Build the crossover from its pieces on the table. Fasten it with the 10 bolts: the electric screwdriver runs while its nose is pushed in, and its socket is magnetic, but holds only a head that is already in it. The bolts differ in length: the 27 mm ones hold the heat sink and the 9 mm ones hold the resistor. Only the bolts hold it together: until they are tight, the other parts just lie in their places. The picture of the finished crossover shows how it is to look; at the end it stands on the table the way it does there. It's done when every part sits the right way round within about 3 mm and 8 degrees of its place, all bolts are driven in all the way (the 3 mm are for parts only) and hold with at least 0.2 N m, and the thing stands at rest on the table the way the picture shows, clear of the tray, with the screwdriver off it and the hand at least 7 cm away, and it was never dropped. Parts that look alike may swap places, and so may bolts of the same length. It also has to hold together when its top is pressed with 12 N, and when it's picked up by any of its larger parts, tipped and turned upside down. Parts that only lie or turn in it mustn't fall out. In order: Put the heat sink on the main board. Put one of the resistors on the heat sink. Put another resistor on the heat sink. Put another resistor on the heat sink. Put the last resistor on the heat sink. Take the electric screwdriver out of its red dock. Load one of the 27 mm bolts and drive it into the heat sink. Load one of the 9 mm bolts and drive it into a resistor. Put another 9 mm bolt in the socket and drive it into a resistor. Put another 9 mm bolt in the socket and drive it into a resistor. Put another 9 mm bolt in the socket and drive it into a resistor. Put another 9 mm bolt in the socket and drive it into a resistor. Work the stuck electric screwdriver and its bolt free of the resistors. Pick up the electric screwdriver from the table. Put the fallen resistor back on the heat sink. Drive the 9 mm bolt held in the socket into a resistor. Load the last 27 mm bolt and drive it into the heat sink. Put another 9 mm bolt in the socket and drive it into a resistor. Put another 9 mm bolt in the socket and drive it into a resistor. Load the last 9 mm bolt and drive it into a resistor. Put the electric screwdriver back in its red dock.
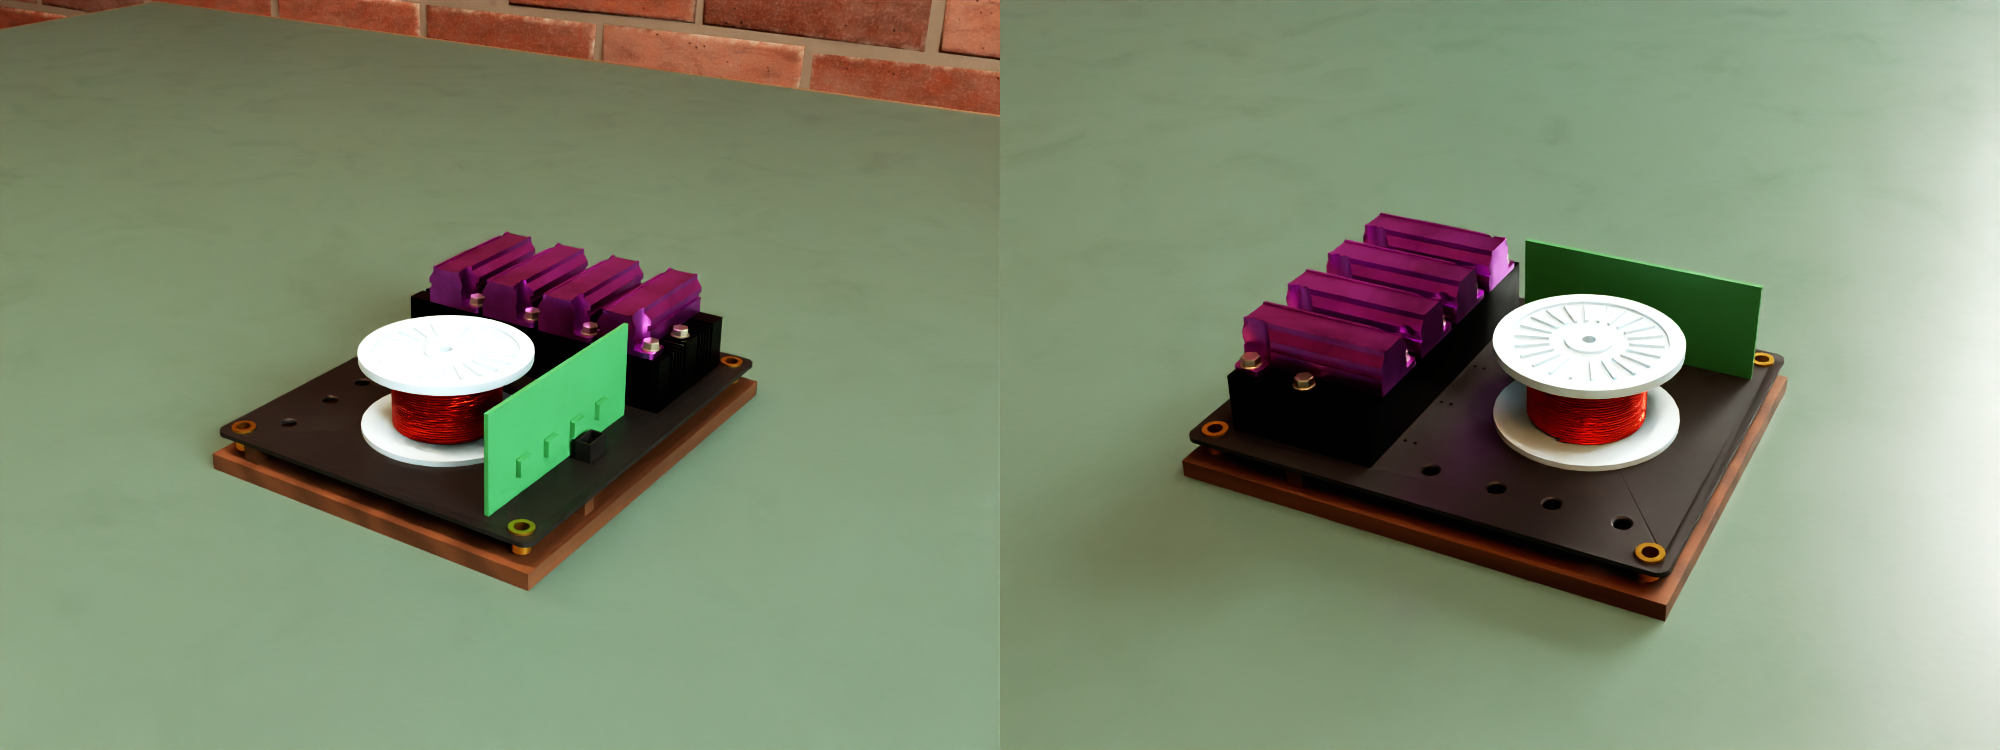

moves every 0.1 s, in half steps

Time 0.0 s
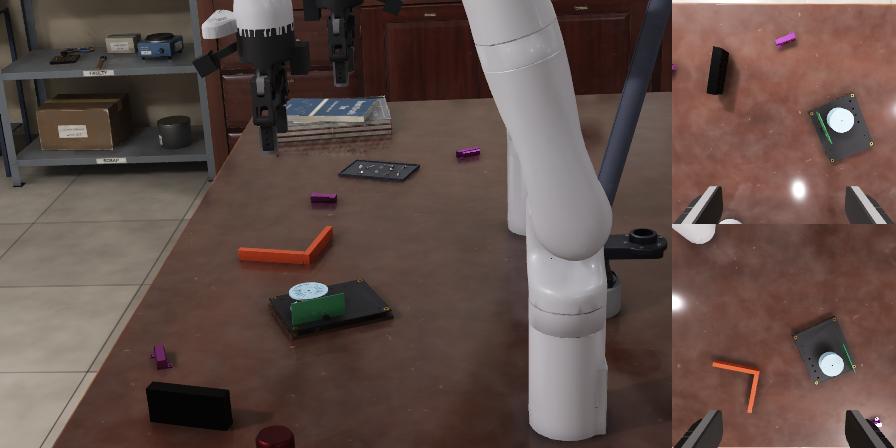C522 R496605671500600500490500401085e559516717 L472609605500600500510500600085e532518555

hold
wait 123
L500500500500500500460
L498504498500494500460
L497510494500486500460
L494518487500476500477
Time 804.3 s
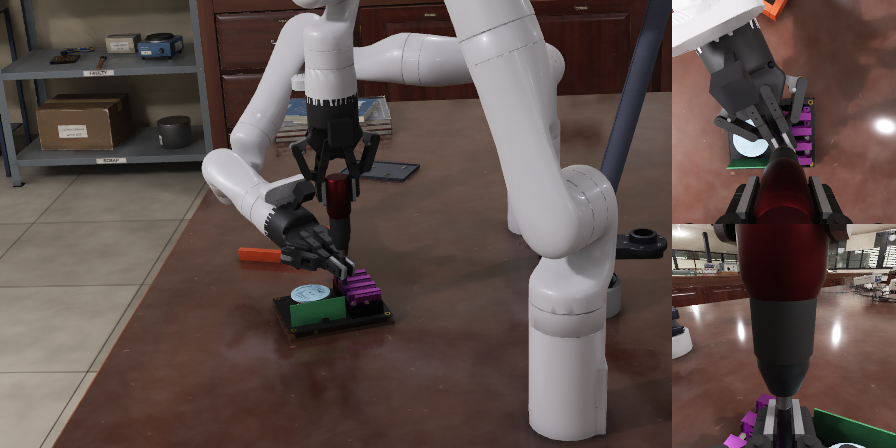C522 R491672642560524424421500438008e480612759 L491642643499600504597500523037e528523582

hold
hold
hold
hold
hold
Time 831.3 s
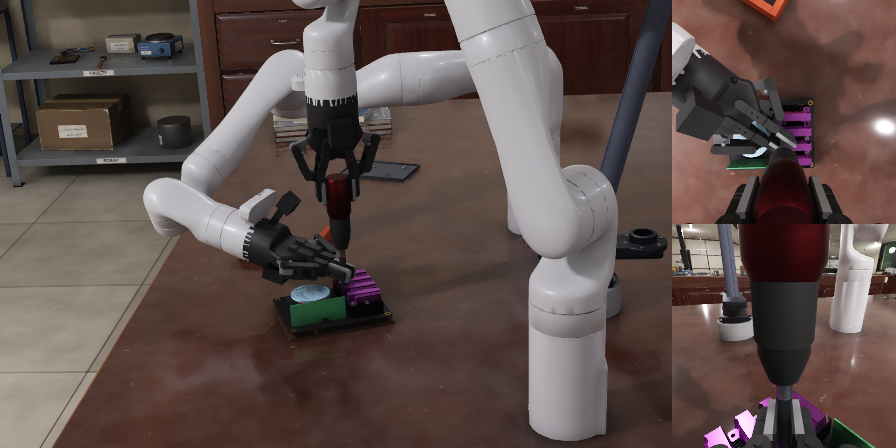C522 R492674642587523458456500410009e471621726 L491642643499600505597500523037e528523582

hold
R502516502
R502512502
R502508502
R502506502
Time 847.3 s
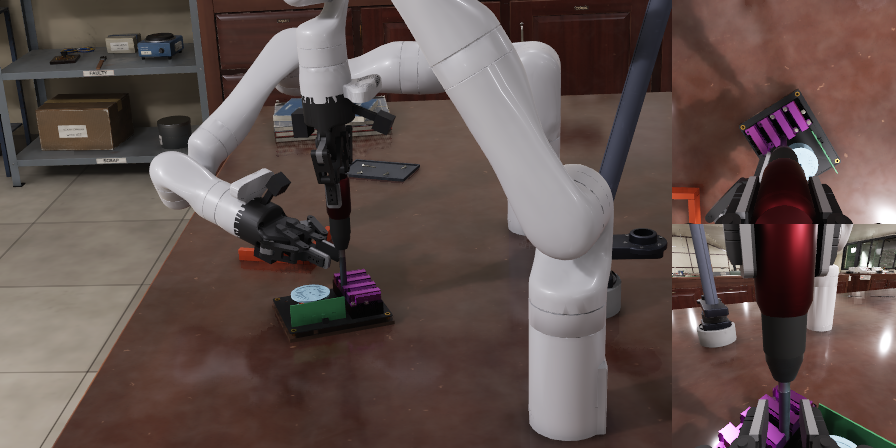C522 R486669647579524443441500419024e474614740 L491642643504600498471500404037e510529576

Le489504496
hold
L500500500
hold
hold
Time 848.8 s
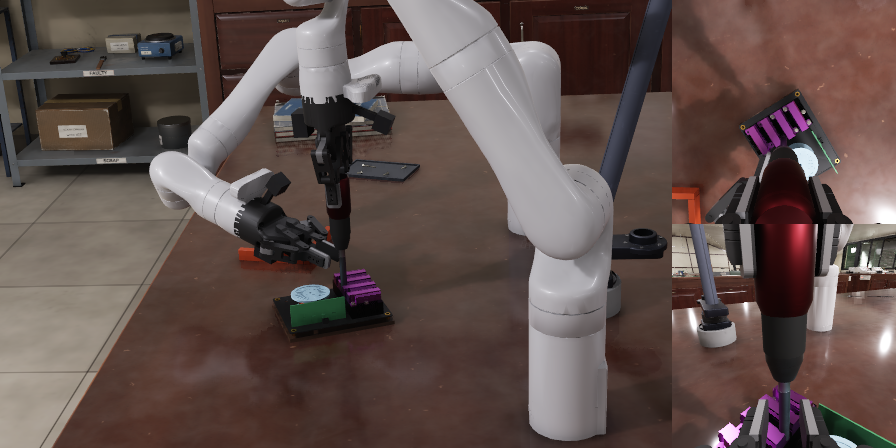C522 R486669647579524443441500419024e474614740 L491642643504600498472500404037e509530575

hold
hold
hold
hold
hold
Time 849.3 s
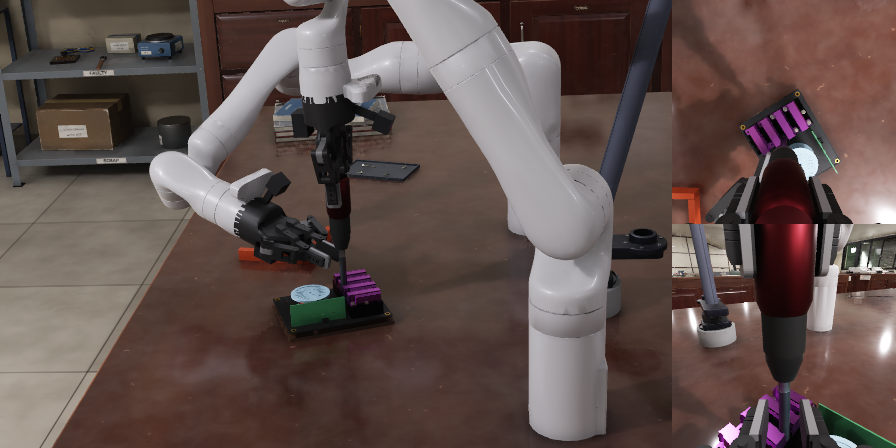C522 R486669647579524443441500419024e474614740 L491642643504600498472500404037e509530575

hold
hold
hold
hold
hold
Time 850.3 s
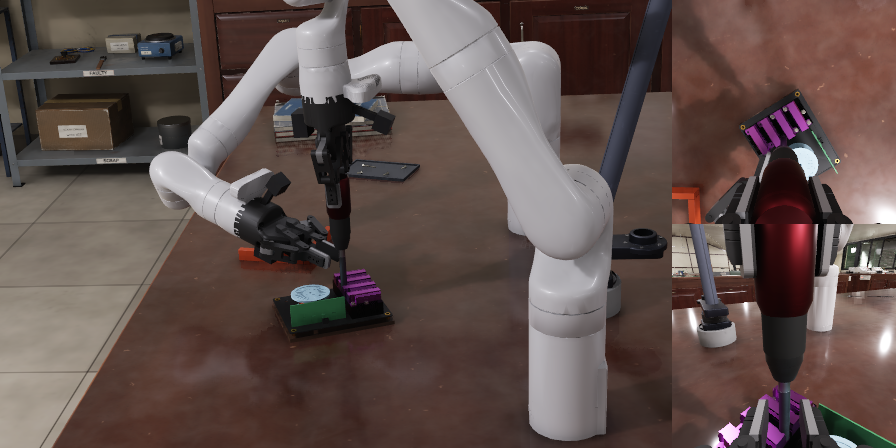C522 R486669647579524443441500419024e474614740 L491642643504600498472500404037e509530575

hold
hold
hold
hold
hold
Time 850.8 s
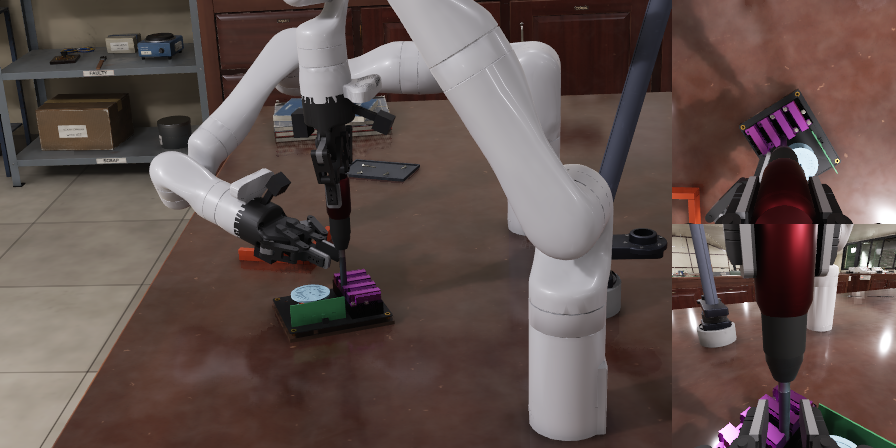C522 R486669647579524443441500419024e474614740 L491642643504600498472500404037e509530575

hold
hold
hold
hold
hold
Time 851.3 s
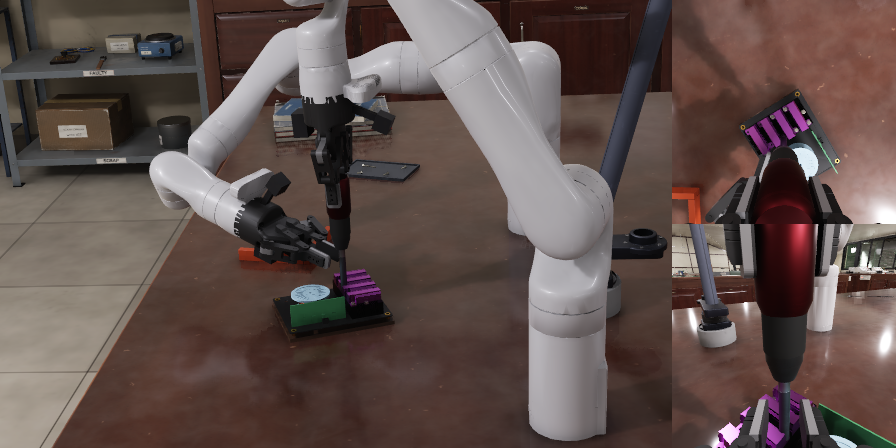C522 R486669647579524443441500419024e474614740 L491642643504600498472500404037e509530575

hold
hold
hold
hold
hold
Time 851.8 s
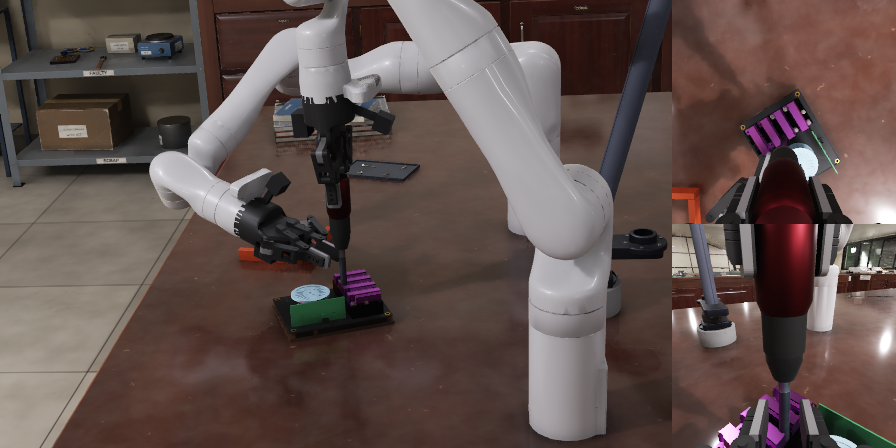C522 R486669647579524443441500419024e474614740 L491642643504600498472500404037e509530575

hold
hold
hold
hold
hold
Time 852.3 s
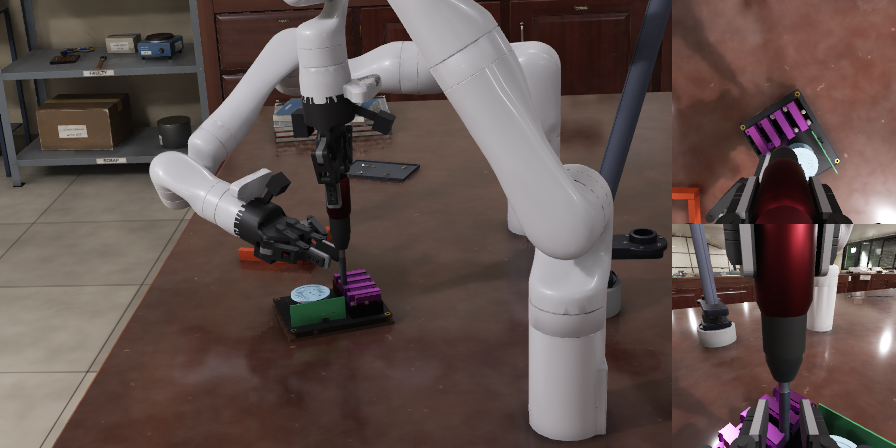C522 R486669647579524443441500419024e474614740 L491642643504600498472500404037e509530575

hold
hold
hold
hold
hold
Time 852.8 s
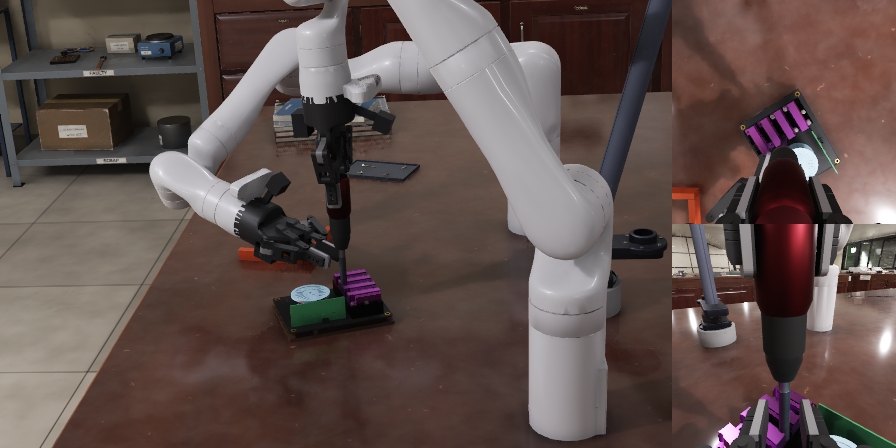C522 R486669647579524443441500419024e474614740 L491642643504600498472500404037e509530575

hold
R498498502500500500476 L500500500500496498500
R495496507 L500500500500492498500
R489496510 L500500500500482498500
R487496508 L502500500500470500500
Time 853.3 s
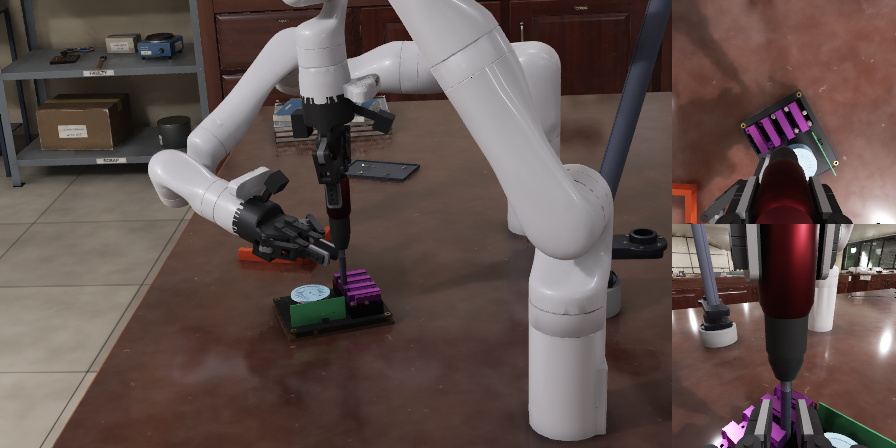C522 R485668648579524443441500419007e474614741 L491642643505600499478500402037e509530575

R491498505 L502500500500460500500
L500500500502452498500
L500500500500448498500
L500500502500446500500
L500500500500446500500
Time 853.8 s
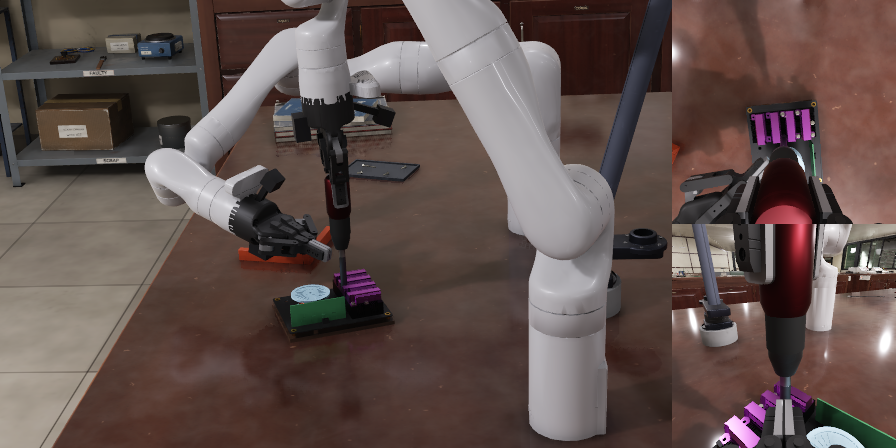C522 R483668648579524443441500419000e474614740 L491642643505600500516500401037e514528577

L500500500500446500500
L500500500500446500500
R500500498500502502500 L500500500500446500500
R499502496503504504500 L500500500500450500500
R499504494505506505500 L500500500500456500500
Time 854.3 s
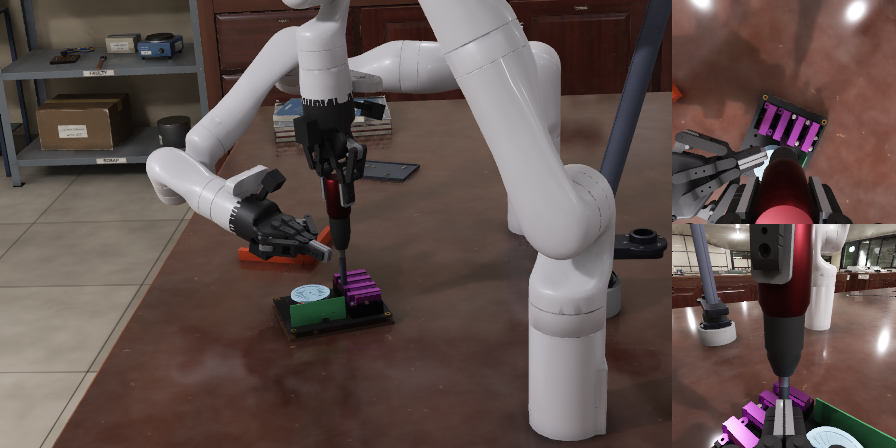C522 R483668648578526442440500420000e474613741 L491642643504600503564500423037e519526578

R497506492507510507500 L500500500500466500500
R497506492507512507500 L500500500500476500500
R497506490507512509500 L500500500500486500500
R498508490509512509500
R497506490509512509500
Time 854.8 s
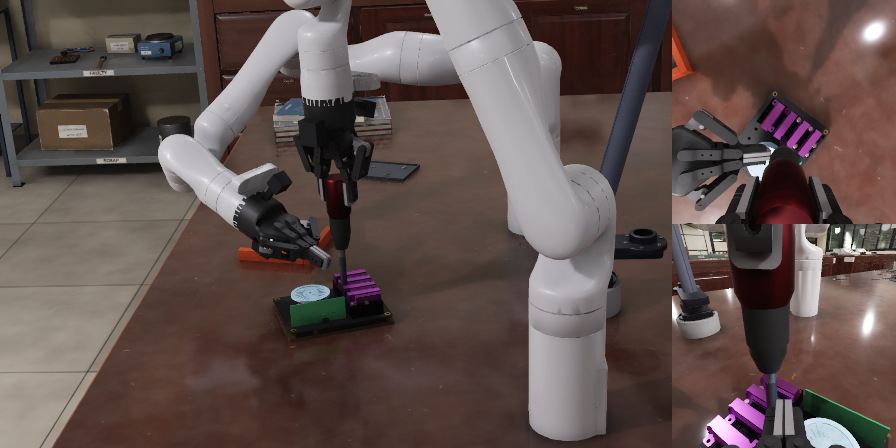C522 R483670645570535438433501426000e475606745 L491642643503600504578500438037e521525579

R495508491507512509500
R496508488507512509500
R497508490507514509500
R498506490507514509500
R497506490507512507500
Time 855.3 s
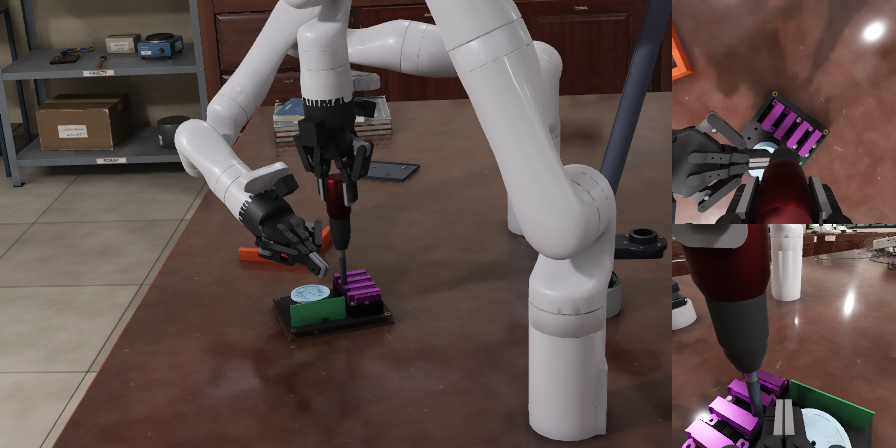C522 R482672643560544433425501434000e478598749 L491642643503600504578500438037e521525579

R497506490507510507500
R497510494507510507500
R499510496505508505500
R498512498
R500514498500502502500
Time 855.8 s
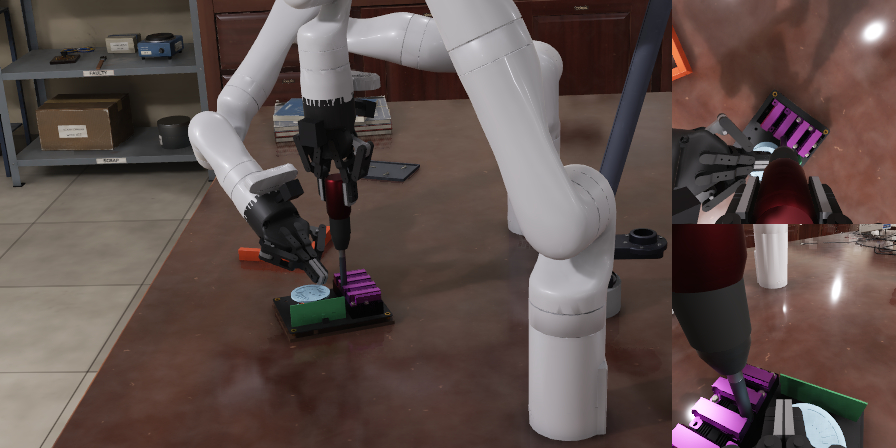C522 R482674641553550431421500439000e479594750 L491642643503600504578500437037e521525579

R500512500
R502508500
R500508500
hold
hold
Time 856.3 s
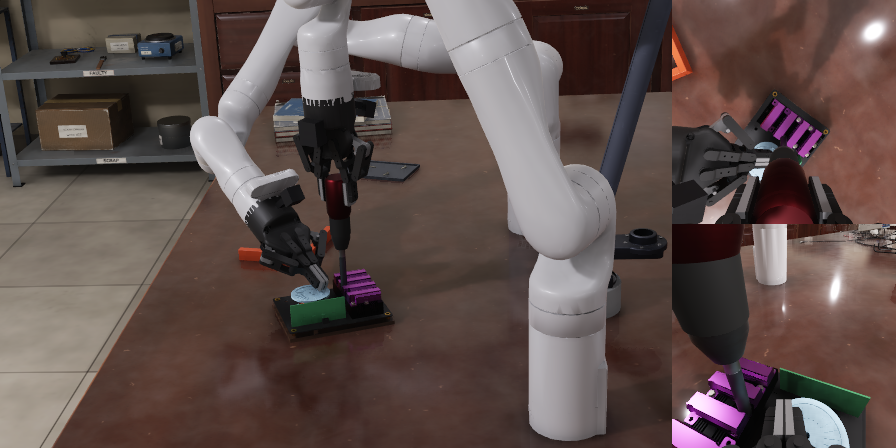C522 R482676641552550431421499439000e479595750 L491642643503600504578500437037e521525579

hold
hold
hold
hold
hold
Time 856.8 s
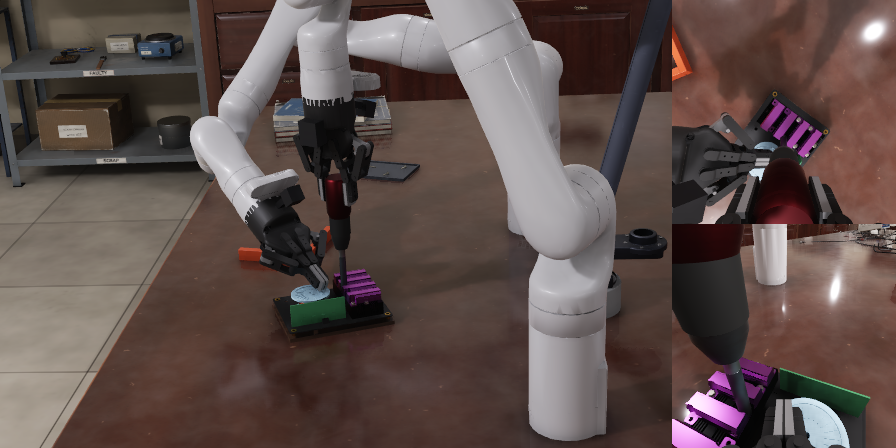C522 R482676641552550431420499439000e479595750 L491642643503600504578500437037e521525579

hold
hold
R500506500
R500512500
R500518500
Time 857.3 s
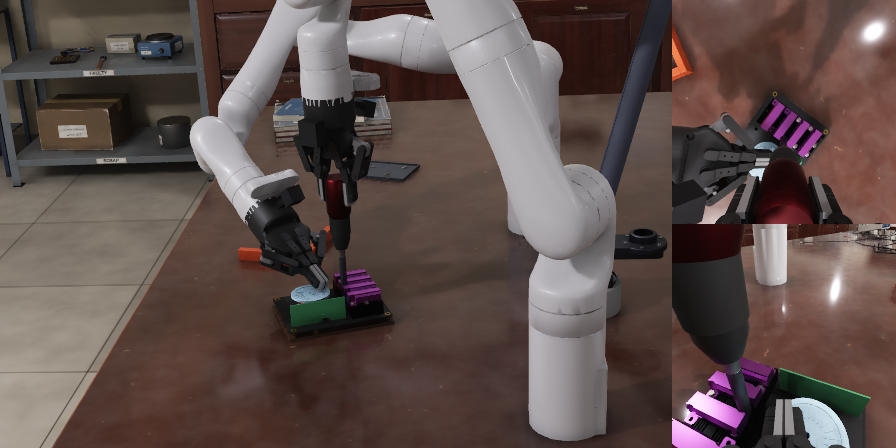C522 R482676641552550431421499439000e479595750 L491642643503600504578500438037e521525579

R500524500
R500528500
R500532498
R500534498
hold
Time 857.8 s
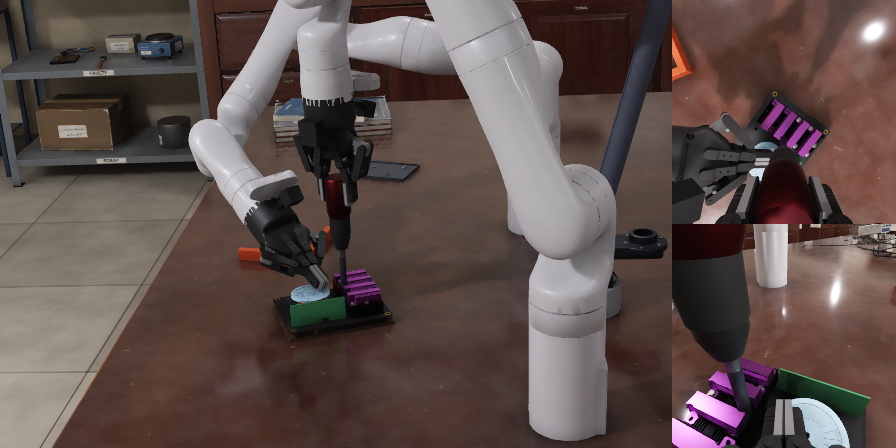C522 R482676641553548430421499439000e479597751 L491642643503600504578500437037e521525579

hold
R500536498
hold
hold
R500534498
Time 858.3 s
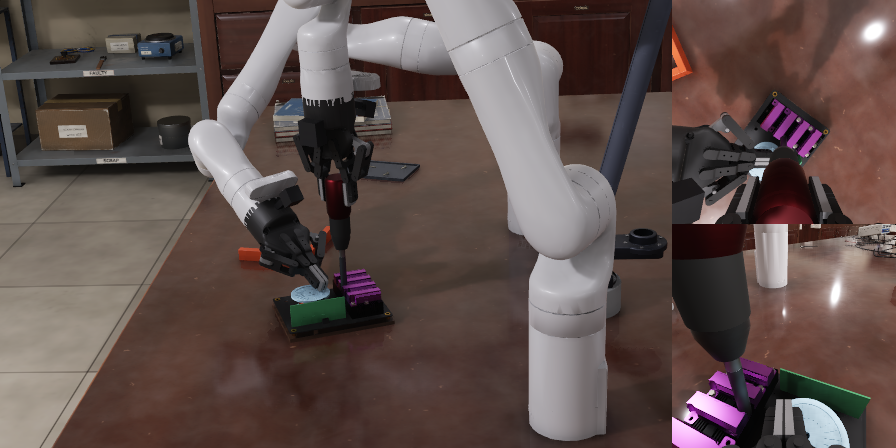C522 R482676641553548430421499439000e479597751 L491642643503600504578500437037e521525579

hold
hold
hold
hold
hold
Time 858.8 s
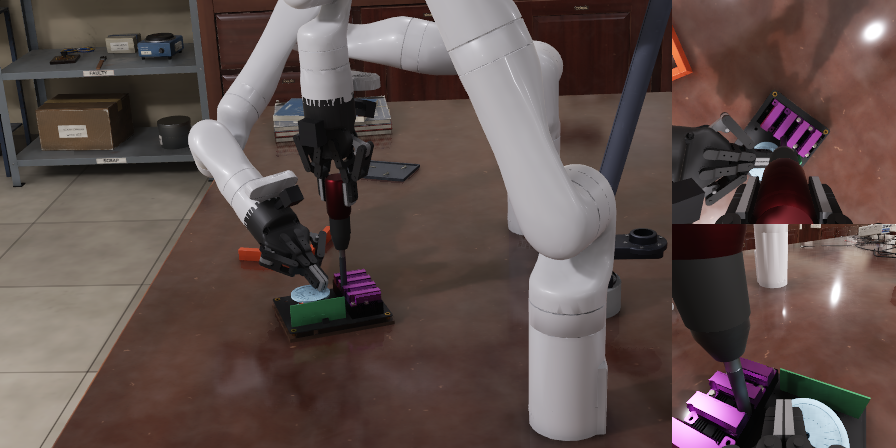C522 R482676641553548430421499439000e479597751 L491642643503600504578500437037e521525579

hold
hold
hold
Re496520503
hold
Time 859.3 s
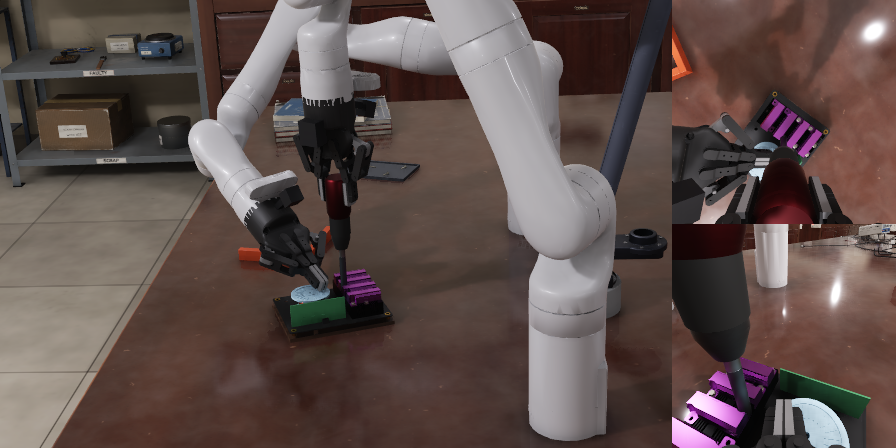C522 R482676641553548430421499439000e479598751 L491642643503600504578500437037e521525579

hold
hold
hold
hold
hold
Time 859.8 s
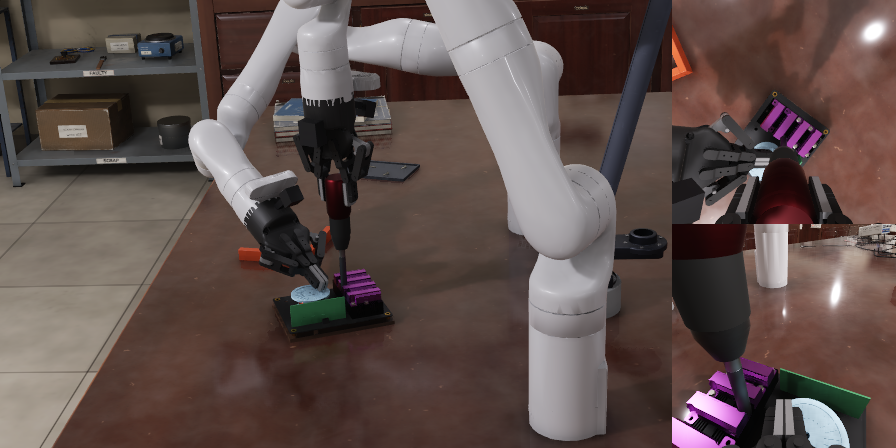C522 R482676641553548430421499439000e479599752 L491642643503600504578500438037e521525579

hold
hold
hold
hold
hold
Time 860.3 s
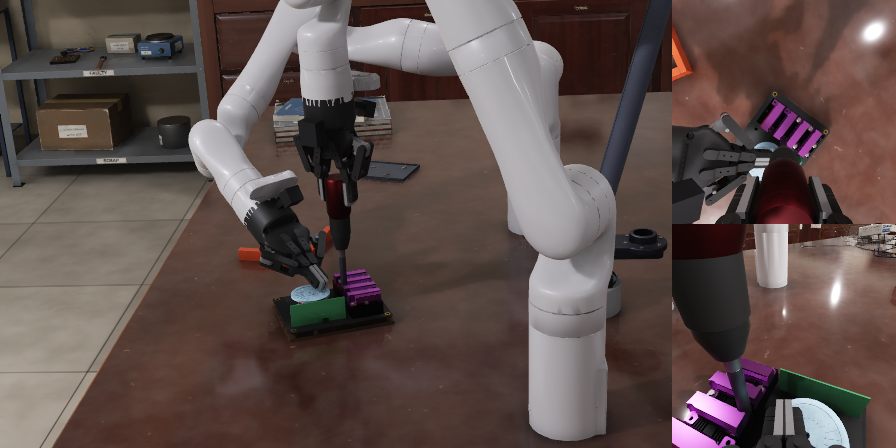C522 R482676641553548430421499439000e479599752 L491642643503600504578500438037e521525579

hold
hold
hold
hold
hold
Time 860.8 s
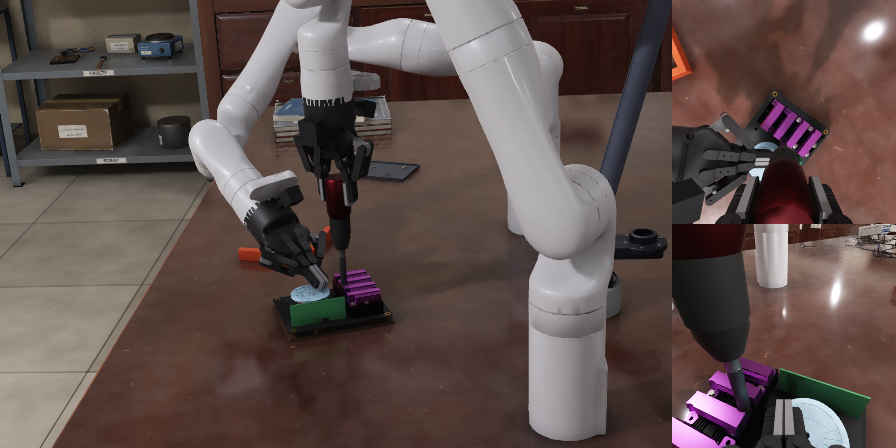C522 R482676641553548430421499439000e479599752 L491642643503600504578500437037e521525579

hold
hold
hold
hold
hold
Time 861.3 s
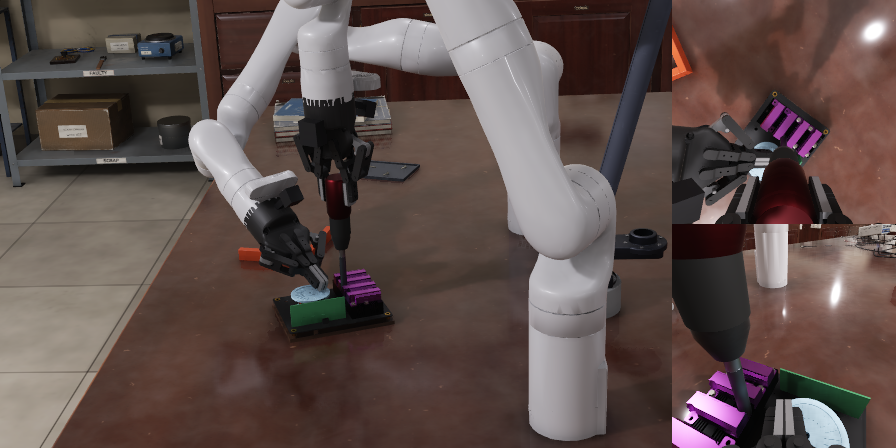C522 R482676641553548430421499439000e479599752 L491642643503600504578500437037e521525579

hold
hold
hold
hold
hold
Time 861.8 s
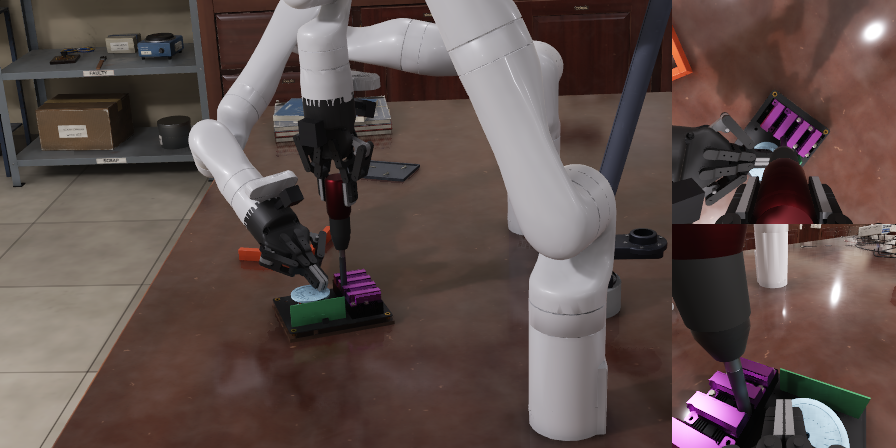C522 R482676641553548430421499439000e479599752 L491642643503600504578500437037e521525579

hold
hold
hold
hold
hold
